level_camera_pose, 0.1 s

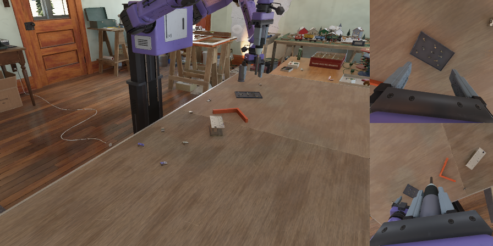R 333 184 1176, 0 100 0, -76 0 -65, 34. L 374 402 1397, 0 100 0, 95 0 30, 94. Base. Camera 524, 0 45 89, 100 0 0
R583546544500600500424500435034 L593600599500600500595500530094 B500500500

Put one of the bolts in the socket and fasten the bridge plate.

R583546544500600500424500435024 L593601600500600500598500520094
